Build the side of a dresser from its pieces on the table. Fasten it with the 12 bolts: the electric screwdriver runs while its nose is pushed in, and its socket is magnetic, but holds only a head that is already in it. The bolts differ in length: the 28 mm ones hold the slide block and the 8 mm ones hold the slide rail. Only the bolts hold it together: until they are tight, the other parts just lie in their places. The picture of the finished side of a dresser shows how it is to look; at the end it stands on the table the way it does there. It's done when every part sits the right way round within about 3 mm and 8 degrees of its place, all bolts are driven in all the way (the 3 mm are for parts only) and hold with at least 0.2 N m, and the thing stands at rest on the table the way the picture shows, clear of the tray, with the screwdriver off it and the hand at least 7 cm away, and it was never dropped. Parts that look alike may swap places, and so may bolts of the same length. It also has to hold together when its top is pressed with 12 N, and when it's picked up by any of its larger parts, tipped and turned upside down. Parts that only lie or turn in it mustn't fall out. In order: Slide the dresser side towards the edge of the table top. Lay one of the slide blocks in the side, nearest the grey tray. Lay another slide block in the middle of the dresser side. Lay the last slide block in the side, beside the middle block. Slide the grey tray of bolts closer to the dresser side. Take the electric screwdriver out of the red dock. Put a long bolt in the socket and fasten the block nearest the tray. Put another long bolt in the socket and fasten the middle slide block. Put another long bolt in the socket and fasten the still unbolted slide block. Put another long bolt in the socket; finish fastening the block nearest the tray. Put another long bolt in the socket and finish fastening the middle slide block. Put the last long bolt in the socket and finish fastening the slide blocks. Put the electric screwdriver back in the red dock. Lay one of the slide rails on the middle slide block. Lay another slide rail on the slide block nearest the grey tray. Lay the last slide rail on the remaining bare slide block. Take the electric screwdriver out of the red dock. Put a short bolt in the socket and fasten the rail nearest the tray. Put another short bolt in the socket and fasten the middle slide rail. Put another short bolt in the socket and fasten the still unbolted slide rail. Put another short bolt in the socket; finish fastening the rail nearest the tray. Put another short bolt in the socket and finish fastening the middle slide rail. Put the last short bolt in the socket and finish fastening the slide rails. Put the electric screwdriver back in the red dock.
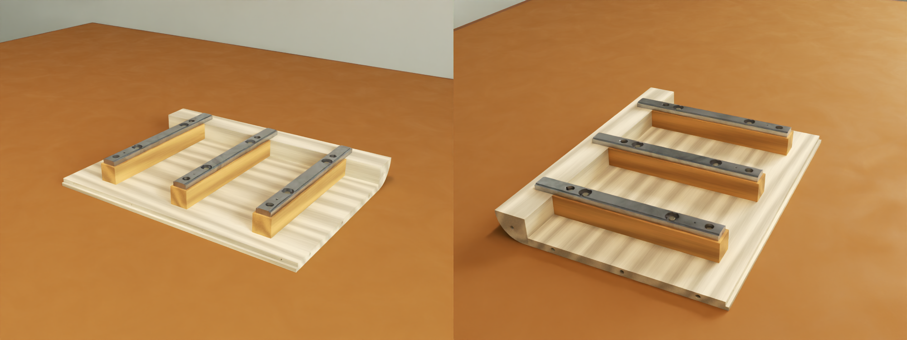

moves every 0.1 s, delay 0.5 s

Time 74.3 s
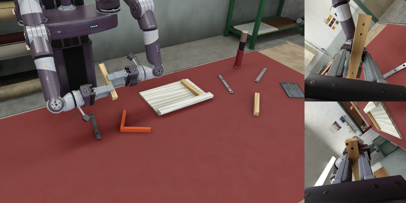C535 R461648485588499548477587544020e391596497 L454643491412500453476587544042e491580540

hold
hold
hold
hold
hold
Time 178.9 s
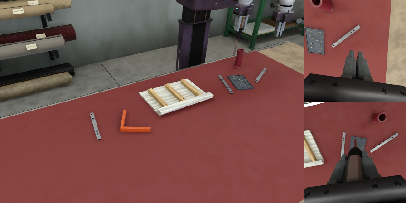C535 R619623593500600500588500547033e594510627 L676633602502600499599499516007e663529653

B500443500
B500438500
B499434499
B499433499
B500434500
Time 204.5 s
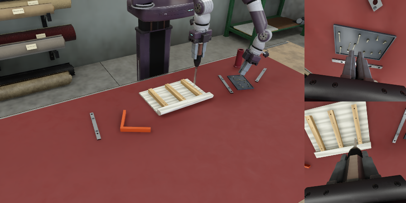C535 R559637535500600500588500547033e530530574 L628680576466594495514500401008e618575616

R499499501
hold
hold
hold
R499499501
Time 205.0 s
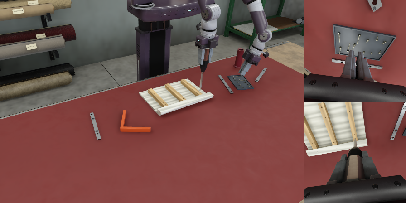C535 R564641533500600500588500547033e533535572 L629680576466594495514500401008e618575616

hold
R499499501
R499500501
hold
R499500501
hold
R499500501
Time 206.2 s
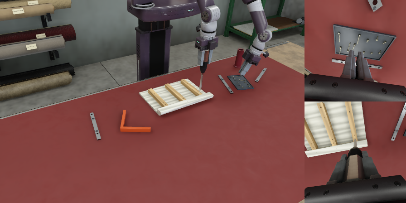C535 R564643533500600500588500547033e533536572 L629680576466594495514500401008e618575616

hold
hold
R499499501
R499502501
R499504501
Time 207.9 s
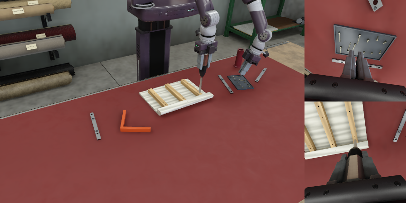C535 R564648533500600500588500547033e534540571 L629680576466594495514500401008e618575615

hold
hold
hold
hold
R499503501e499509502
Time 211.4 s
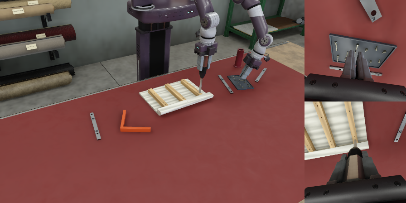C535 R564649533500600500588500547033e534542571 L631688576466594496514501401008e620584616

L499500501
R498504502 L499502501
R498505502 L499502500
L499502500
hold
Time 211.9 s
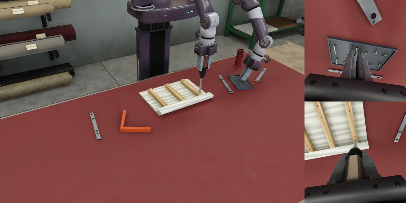C535 R564650533500600500588500547033e534542571 L632688576466594495514500401008e620585616

L499501500
L500501500
L499501500
L499499500
hold
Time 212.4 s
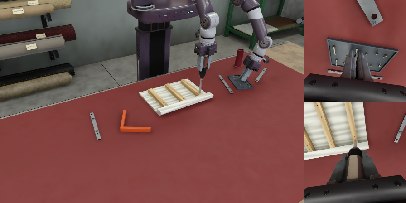C535 R564650533500600499588500547033e534542571 L631690576466594496514500401008e620586616

hold
hold
hold
L499499501500500500497
hold
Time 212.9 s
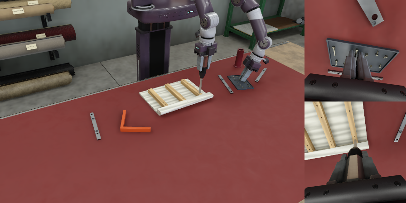C535 R564650533500600499588500547033e534542571 L631690576466594495514500401008e620586616

hold
hold
hold
hold
hold
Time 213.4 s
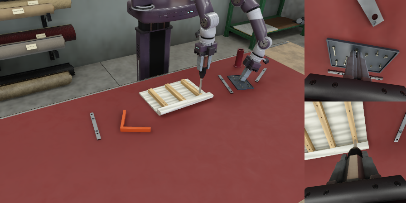C535 R564650533500600499588500547033e534542571 L631690576466594495514500401002e620586616

hold
hold
L499499500500500500497
L499494500
L500485500e502484497
L499481500500500500505
L499483500
L498489500
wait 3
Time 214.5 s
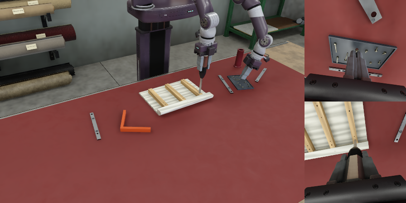C535 R564650533500600499588500547033e534542571 L631685576466594495515500401001e620580615

hold
hold
hold
hold
hold
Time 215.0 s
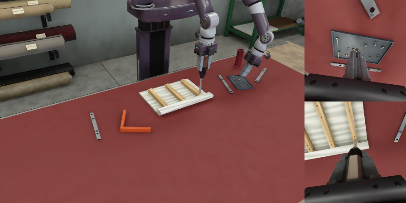C535 R564650533500600499588500547033e534542571 L631682576466594495514500401002e620578615

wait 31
R498505501
R494505499502500496500 L495498499502491500500
R488505498503500492500 L490496497505480501500
R484506497504500488500 L486495495508471503500
R483507496505500486500 L483495495509465504500
R483507496505500487500 L481496495510462505500
R485506496505501488500 L481495495510461506500
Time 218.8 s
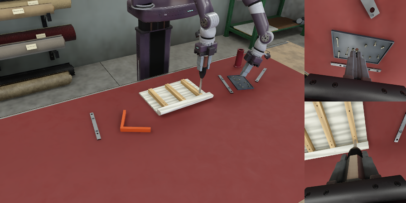C535 R563650533503600501588497547033e533541570 L630682576466594495520502402002e620577615

R490505498503501493500 L481495496510461506500
R495503499501500498500 L482494496510461507500
R497499501499500500500 L482494497510461508500
R497496501 L482495496511461508500
R495491500 L482495496511461508500
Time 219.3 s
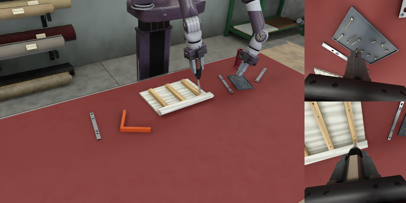C535 R556651530527596509584472546033e519542563 L622680573466593489569518430002e616571613

R493485499 L481494496510462509500
R493477500 L480493497510462510500
R497474502 L480492497510462511500
R503473513501500496500 L480493497510462511500
R508474527502500492500 L481494496510462512500
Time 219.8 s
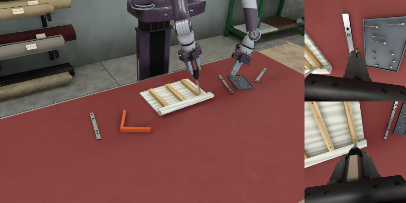C535 R553650529532594510583467545033e517541563 L613678571465592482593536500002e612565612

R509480538503500488500 L481494497511463513500
R510488544503499486500 L481494497511463513500
R511493542503499487500 L480495496510463513500
R510496537503500488500 L480496496510463513500
R507497528503500490500 L481495497510465514500
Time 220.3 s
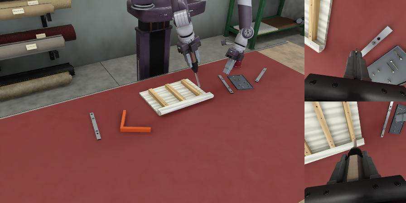C535 R553638532535593510582464545033e514530569 L602675568464590474559543568002e607560610

R504499520502500493500 L483495498509468513500
R502499512 L487496498507475511500
L491497499505483508500
L495498500503491505500
hold
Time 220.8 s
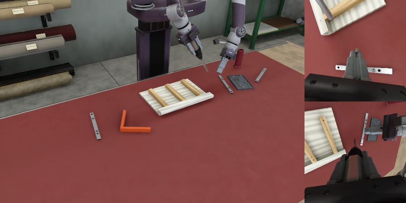C535 R558634552555582514572445543033e512526576 L591672566463587467489532594002e601557609

L500499501500499500500
R499498501500500499500
hold
hold
hold
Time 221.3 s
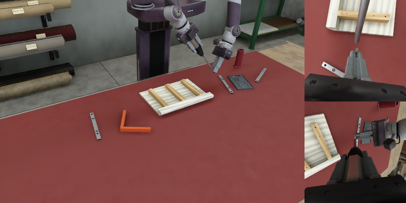C535 R559634556558580515569442542033e512526577 L586671565462585463453517587002e599556608

hold
hold
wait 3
R501500502
R502505505
R503508507
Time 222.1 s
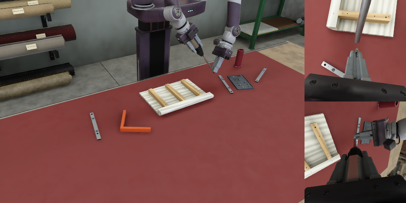C535 R559634556559579515569441542033e512526577 L586671565463585463453517587002e599556608

R504506505
R503503503 L500498501
R501501502
hold
hold
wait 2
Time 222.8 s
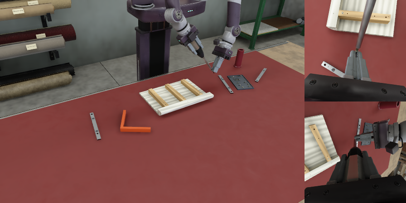C535 R561637558559580515569441542033e514529576 L586671565463585463453517587002e599556608

R500497501
hold
R500498501
R500499501
R501500501
R501500501501501500500
R500499502505506501500
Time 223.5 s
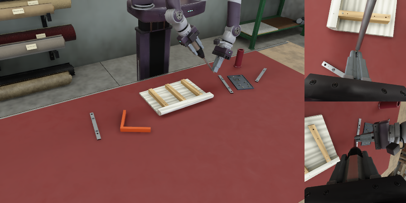C535 R561637558559580515569441542033e514529576 L586670565463585463453517587002e599556608

R500499502509512502500
R500499502511515503500
R500499501511515503500
R500499501511515503500
R499499501511515503500
R500499501511514503500 L499499501499500500490
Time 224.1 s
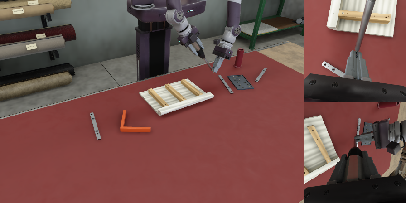C535 R562638558559580515572440535033e514529576 L586670565463585463453517587002e599556608

R500499501511514502500
R500499501507509501500
L499499501500500500500
R500499502500500500500 L499499501500500500505
hold
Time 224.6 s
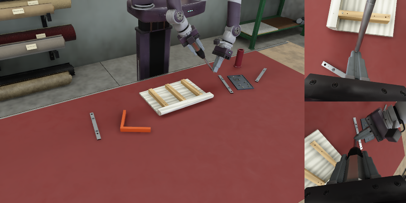C535 R562638558558580515581442496033e515529575 L586671565463585463453517587000e599556608

hold
hold
hold
hold
hold
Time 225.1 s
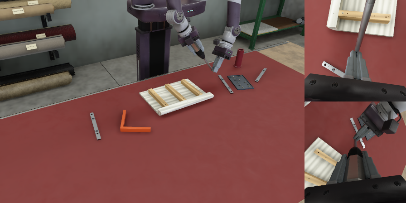C535 R562638558558580515581443486033e515529575 L586671565463585463453518587002e599556608

hold
R500498501
R499498501
R499497501
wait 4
Re496505506
Le501501497
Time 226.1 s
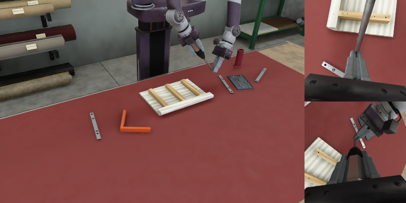C535 R562638558558580515581443486033e515529575 L586670565463585463453518587002e599556608

hold
L500500500500500500514
L500502501500500500510
hold
R494491500 L504492504500500499500
R487482499499499500500 L511484509501501498497
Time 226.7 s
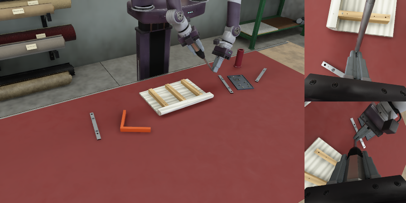C535 R562638558558580515581443486033e515529576 L586670565463585463453518587002e599555608

R483482491495495505500 L522489514503504492500
R482489480490490511500 L534502516507507484497
R484497473487486516500 L541512516509510479500
R487502470487484517500 L541516516510511478500
R491503476489487514500 L532513513508508483500
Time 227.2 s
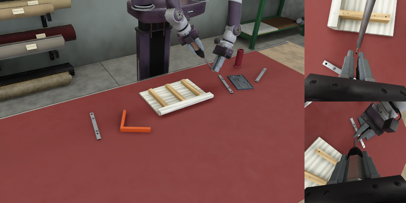C535 R559635557558580515581443487033e512526577 L589668566464586463454518587007e601552609

R504497512504506494468 L486493496496496507500
hold
hold
L499500501
hold
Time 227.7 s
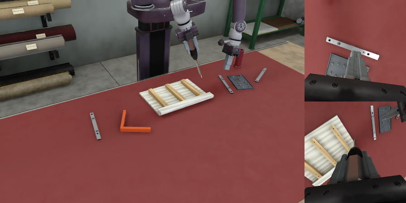C535 R551634545532594509593467517033e514523576 L608673574489597480474517595000e604551607

R500498499
hold
hold
R499498502
hold
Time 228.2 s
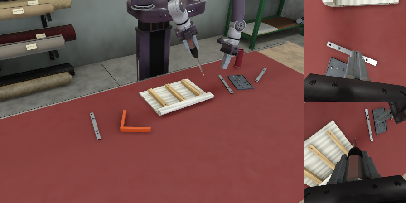C535 R553633550542590512590457506033e513523577 L601670572479594473467519592000e603551609

hold
hold
hold
hold
hold
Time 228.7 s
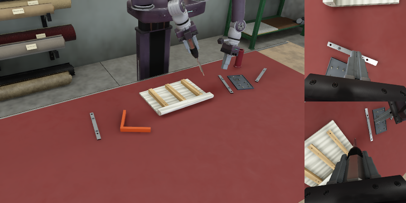C535 R553633550542590512590457506033e512522577 L601670572479594473467519592000e603550609

hold
hold
hold
hold
hold
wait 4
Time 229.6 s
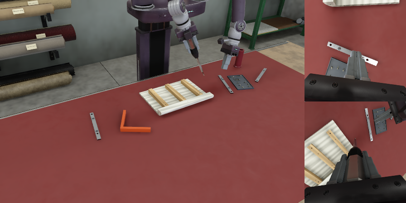C535 R553633550542590512590457506033e512522577 L601670572479594473467519592000e603550609

hold
hold
hold
hold
hold
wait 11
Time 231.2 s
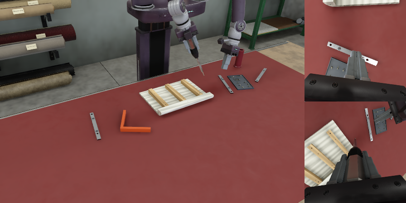C535 R553633550542590512590457506033e512522577 L601670572479594473467519592000e603550609

hold
hold
hold
hold
hold
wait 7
